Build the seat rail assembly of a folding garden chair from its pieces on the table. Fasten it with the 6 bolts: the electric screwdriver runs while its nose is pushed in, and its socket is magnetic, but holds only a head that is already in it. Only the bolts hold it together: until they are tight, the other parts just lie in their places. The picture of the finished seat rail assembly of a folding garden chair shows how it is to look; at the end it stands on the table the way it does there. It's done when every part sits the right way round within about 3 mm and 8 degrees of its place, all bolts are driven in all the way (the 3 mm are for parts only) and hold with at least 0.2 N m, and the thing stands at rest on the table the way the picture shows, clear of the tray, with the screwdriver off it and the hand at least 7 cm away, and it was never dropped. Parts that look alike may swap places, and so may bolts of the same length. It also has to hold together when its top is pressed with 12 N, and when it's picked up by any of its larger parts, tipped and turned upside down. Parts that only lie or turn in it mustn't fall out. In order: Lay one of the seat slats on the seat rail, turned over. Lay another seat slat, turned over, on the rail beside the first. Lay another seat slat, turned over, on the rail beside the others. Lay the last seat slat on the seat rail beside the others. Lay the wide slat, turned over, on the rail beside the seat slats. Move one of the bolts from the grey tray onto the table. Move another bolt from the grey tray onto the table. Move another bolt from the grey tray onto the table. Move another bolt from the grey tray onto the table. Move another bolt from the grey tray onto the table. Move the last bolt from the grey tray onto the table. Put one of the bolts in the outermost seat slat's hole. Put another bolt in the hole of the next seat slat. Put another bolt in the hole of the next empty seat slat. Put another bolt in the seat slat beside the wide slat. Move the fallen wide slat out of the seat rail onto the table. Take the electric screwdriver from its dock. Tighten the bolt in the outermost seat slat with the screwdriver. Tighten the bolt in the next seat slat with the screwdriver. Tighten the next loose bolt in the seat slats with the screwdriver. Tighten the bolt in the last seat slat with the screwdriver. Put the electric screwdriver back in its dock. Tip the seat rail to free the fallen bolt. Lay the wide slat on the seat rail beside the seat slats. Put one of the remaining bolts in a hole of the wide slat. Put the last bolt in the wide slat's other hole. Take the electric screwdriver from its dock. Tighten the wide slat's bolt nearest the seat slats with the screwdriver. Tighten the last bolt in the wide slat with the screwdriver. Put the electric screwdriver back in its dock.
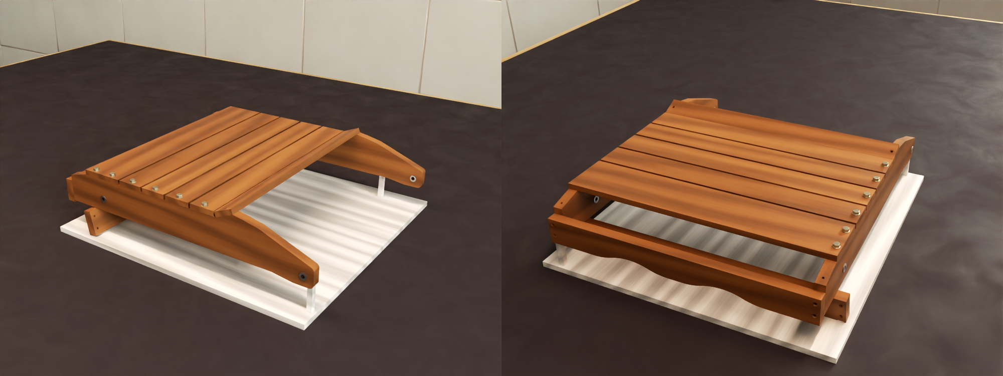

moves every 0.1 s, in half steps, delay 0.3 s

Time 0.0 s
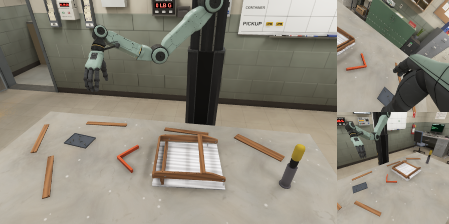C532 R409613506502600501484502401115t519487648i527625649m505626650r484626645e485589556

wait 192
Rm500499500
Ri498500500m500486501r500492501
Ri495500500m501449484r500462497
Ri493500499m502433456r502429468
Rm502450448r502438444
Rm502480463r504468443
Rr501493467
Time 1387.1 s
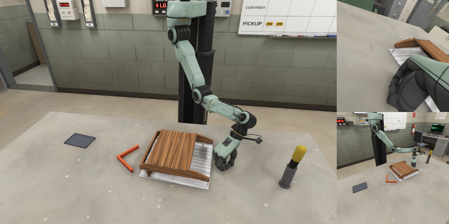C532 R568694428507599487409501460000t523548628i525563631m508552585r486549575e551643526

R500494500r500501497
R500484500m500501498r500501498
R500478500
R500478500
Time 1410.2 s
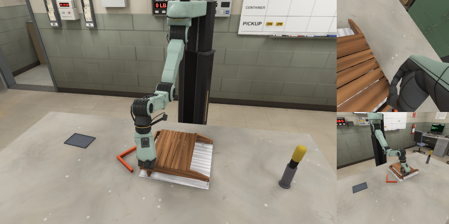C532 R476670418489594532517534407000t522546628i525564631m508553584r486549575e496629508

R499506502
R500506500
Rt500501500
hold
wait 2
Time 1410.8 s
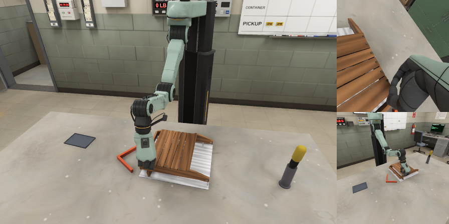C532 R476671418489594532517533407000t522546628i525564631m508553585r486549575e496629508

hold
R500502500i500499499
hold
hold
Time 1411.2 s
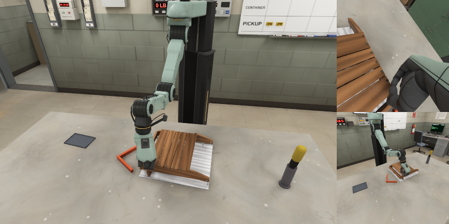C532 R476672418489594532517534407000t522547629i525564631m508553585r486549575e496629508

R500502500
hold
hold
hold
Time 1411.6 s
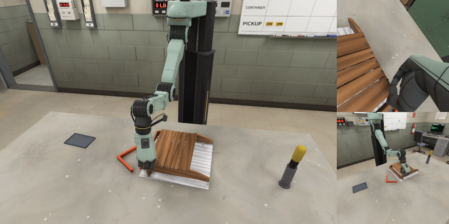C532 R476672418489594532517534407000t522546629i525564630m508553585r486549575e496629508

R499504502
hold
Ri500499500
hold
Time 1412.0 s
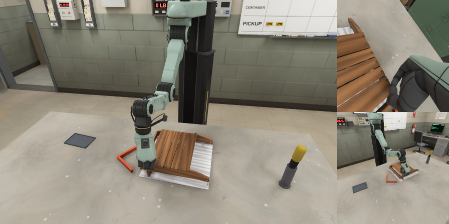C532 R476672418489594532517533407000t522546629i525564630m508553585r486549575e496629508

R500504500502500501500
hold
hold
Rt500503499i500498499
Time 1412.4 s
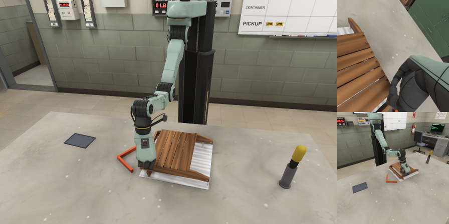C532 R476672418489594532517533407000t522546629i525564630m508553585r486549575e496629508

Rt501504498i501497498
R500498500
hold
Ri500497499
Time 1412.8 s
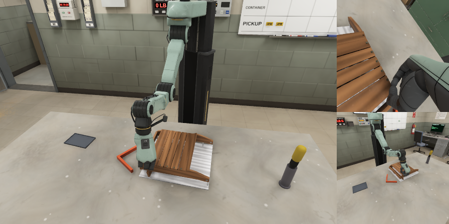C532 R476672418489594533517534408000t522546629i525564631m508553585r486549575e496629508

Rt500501499i500499499
Rt500499500i500501500
hold
Rt500498500i500501500
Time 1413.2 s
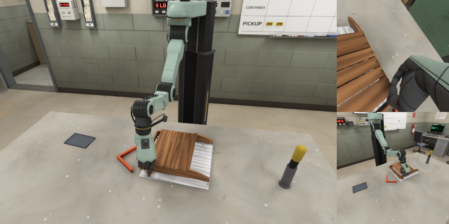C532 R476672418489594533517534408000t522546629i525564631m508553585r486549575e496629508

Ri500503500m500500502r500500501
Ri499503500m500500503r500500503
Rm500500504r500500503
Rt500499500i499502500r500500503
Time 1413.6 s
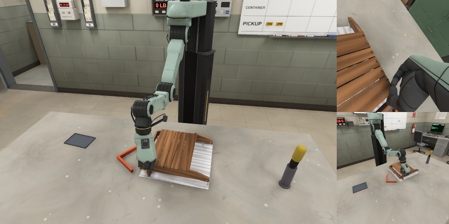C532 R476672418489594533517534408000t522545628i525565631m508553585r486549575e496629508

Rt500496500i499505500
hold
hold
Ri500501500
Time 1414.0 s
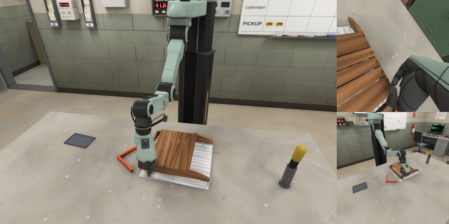C532 R476672418489594533517534408000t522544628i524568631m508553589r486549578e496629508

Rt500499500
Rm500500501
hold
hold
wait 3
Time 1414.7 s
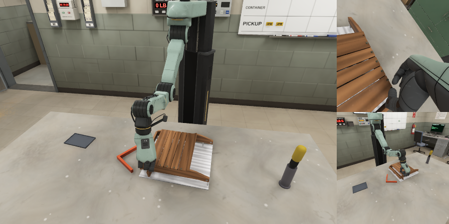C532 R476672418489594533517534408004t522540628i524573631m508553590r486549579e496629508

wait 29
R500496500
R500486500
R496472499
R483458496
R471450495
R471454495
R475462496
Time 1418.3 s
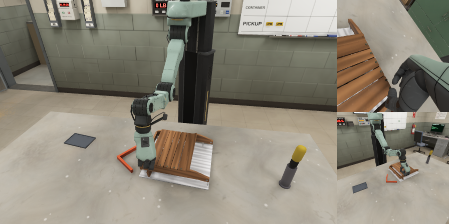C532 R475669418489594532517534408004t522540628i524573631m508553590r486549579e495628507

R484474498
R491486498
hold
hold
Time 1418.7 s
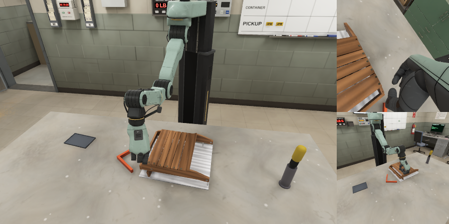C532 R469659417489594532517534408004t522540628i524573631m508553590r486549579e492622504

hold
hold
hold
hold
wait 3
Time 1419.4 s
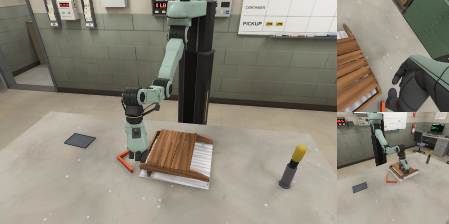C532 R468657417489594533517534408004t522540628i524573631m508553590r486549579e491621503

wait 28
Rt502501501i500501500
Rt520509503i500505499m499502506r500500503
Rt545527498i502512499m498511521r499504515
Rt553546484i504519497m498525532r498516531
Rt538558467i505517496m497538532r497532537
Rt512549467m498533520r498539529
Rt499528480i502505498m501518508
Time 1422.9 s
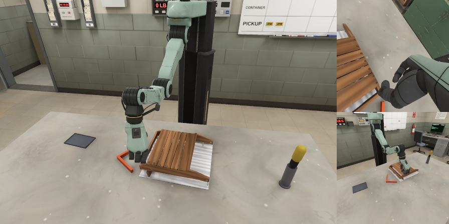C532 R468657417489594533517534408000t557556631i525582630m508559605r486550590e491621503

Rt497511492m501511503r499516505
Rt497504497
Rt497502500
R503500500
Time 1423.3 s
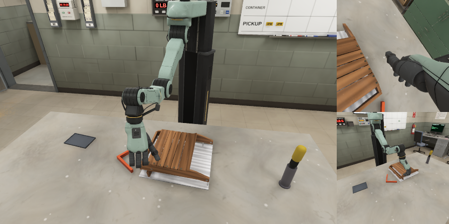C532 R468657417489594533517534408000t582610597i529595626m505595632r483589625e491621503

R519498502496498502500
R537498504493494505500
R567498505490488510500
R590498506487484513500
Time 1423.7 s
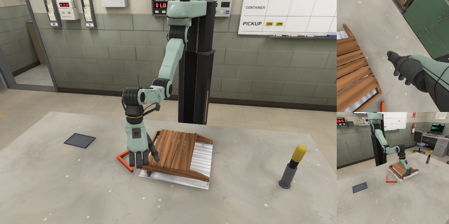C532 R469657417488594532517534407000t579614596i530596625m506601633r483595627e491621503

R603498508486482514500
R605498510485480516500
R605498510483480515500
R605498510483482515500
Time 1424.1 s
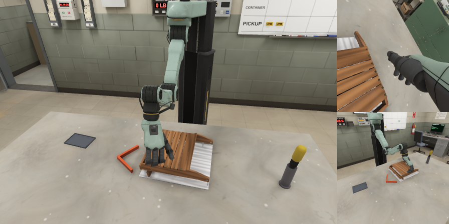C532 R482657417480595523523528407000t579614596i530596625m506601633r483595627e500630508

R603498508486482514500
R605500510486480514500
R605500510483480515500
R605500510483480515500
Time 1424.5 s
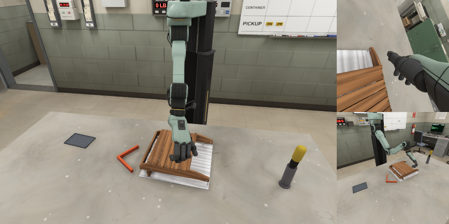C532 R508656419465594505535518408000t579614596i530596625m506601633r483595627e514641515

R603498508483482515500
R603498508483482515500
R603500508483480515500
R602500510483480515500
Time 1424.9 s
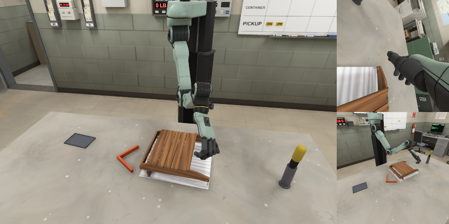C532 R531655420455588487547511413000t579614596i530596625m506601633r483595627e526647523

R602498510484480513500
R602500510484480513500
R602502510483480515500
R602500510483480515500
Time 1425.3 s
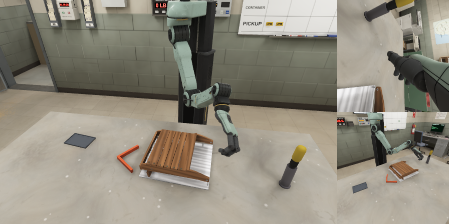C532 R554655421448580468559506419000t579614596i530596625m506601633r483595627e537650530

R602498510483480515500
R602498510483480515500
R602500510483480515500
R601502509482480513500
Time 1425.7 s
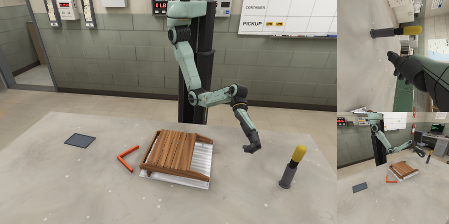C532 R576654422446569451570504428000t579614596i530596625m506601633r483595627e546651535

R601502509482480513500
R601500509483480515500
R602500507483480515500
R600500506484480513500
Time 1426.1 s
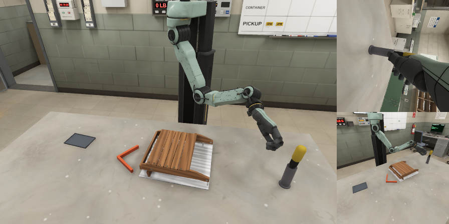C532 R599654423447555435579504439000t579614596i530596625m506601633r483595627e554650539

R589502507486482512500
R573500507487484510500
R552500506491488508500
R530500501495492503500
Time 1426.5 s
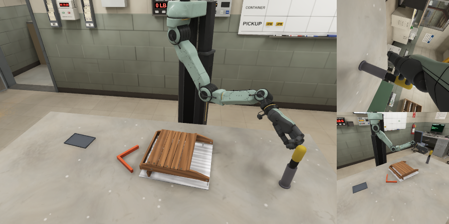C532 R619653424451542423585506448000t579614596i530596625m506601633r483595627e563647541

R513500500
R502500501
R499500502500498500500
hold
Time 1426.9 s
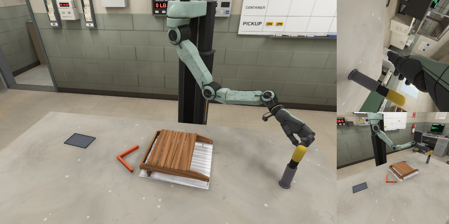C532 R632652425455533417589508455000t579614596i530596625m506601633r483595627e568644541

R498500499
hold
hold
hold
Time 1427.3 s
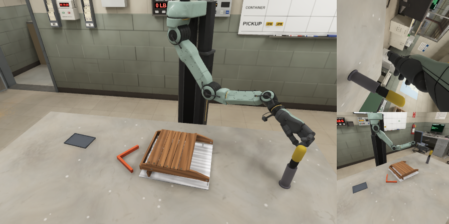C532 R633653425456532416590508456000t579614596i530596625m506601633r483595627e567644542

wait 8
R500500497
R493500487
R485502470
R474506449
R467508430
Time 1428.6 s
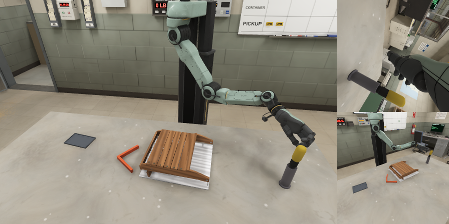C532 R632653424456532416590508457000t579614596i530596625m506601633r483595627e568644541

R463508422
R462508423
R467506433
R473504445r500499500
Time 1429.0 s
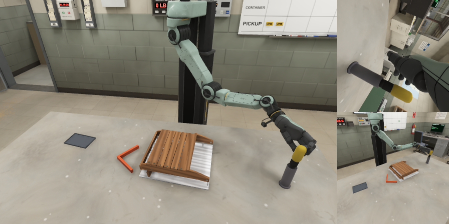C532 R627654414456532416589508456000t579614596i530596625m506601633r483595627e566641535

R480504461
R486502476
R493498484
R496498489
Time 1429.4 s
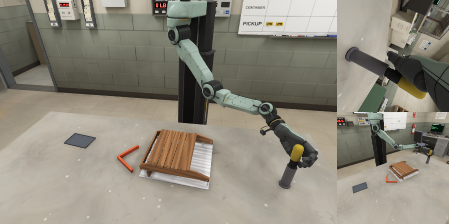C532 R620656398456532416589508456000t579614596i530597625m506601633r483595627e565635526

R497498495
hold
hold
hold
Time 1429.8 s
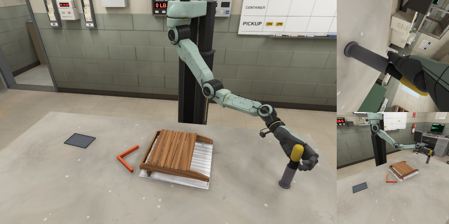C532 R619655395456533416590508456000t579615595i530597625m506601633r483595626e565632524

Ri500497499m500498499r500497499
Ri500487493m500486493r501486493
Ri500485492m500483491r501484491
Ri500486491m501484490r501485490
Ri499488489m501486488r500487489
Ri500501501m500488488r500489488
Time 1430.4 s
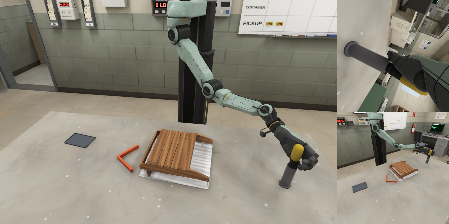C532 R619655395457533416590508456000t579615595i530594624m506599632r483592626e565632523

Ri500504504m500490487r500491487
Rm500492487r501493487
Rm500500501r501493487
Ri500497498m500499499r500499499
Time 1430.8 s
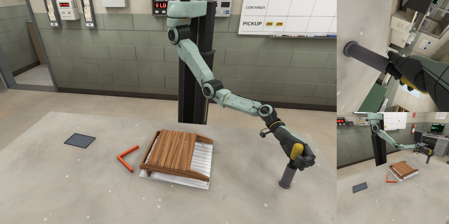C532 R619655394456533416590507456000t578616595i529578615m507575615r483569609e565632523

Ri500496497m500499498r500499499
Ri500495497m500498497r500499498
Ri500495496m500497496
Ri500495495m500497496r500498497
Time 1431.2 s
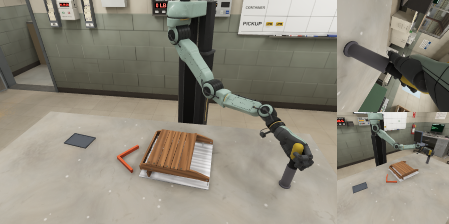C532 R618655394456533416590508456000t578616594i529583619m506570610r484562598e565632523

Ri500495495m500497496r500498497
hold
Rm501498496r500499497
Ri500497497m500498496r500499497
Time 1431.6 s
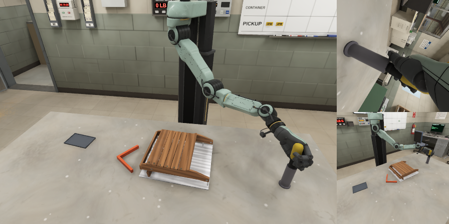C532 R618655394456533417589508456000t578616594i529576614m506569609r484562599e565632523

Rr500499497
Ri500497497m500498496r500499497
Ri500497497r500499497
Rm500498496r500499497
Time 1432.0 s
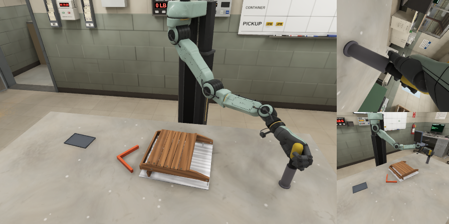C532 R618655394456533416590508456000t579616594i530575613m506567608r484561598e565632523

Ri499497497m500498496r500499497
Rm500498496r500499497
Ri500497497m500498496r500499497
R499490504m500498496r500499497
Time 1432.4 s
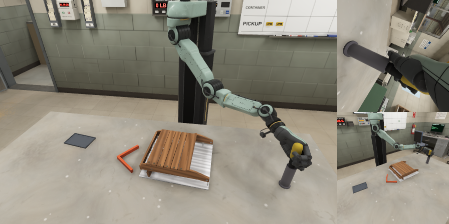C532 R618655394456533416590508456000t579616594i530573613m506566607r484559597e565632523

R499474504i500497497m500498496r500499497
R499444504m500498496r500499497
R500416503t498501500i500497497m500498496r500499497
R502400501t500499500i500497497m500498496r500499497
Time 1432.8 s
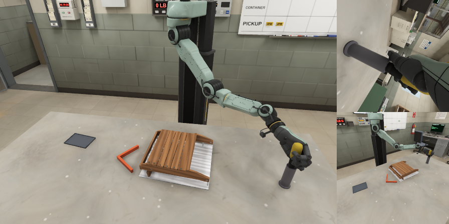C532 R618655394456533416589508456000t579616594i529572612m506564606r484558596e565632523

R502398501i500497497m500498496r500499497
R497398500i500497497m500498496r500499496
R489402501i500497497m500498496
R458430502501502498500i500497497m500498496r500499496
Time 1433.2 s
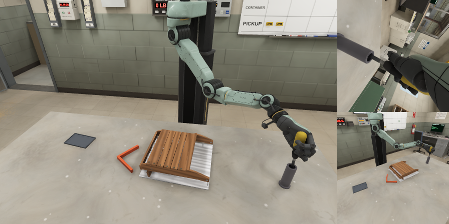C532 R618642394456532416590508457000t578615595i529570610m506563605r485556596e565631522

R422472502505502497500m500498496
R401500503507500498500t501500501i500497497r500499496
R396506502507500498500m500498496
R398510503i500497497r500499496
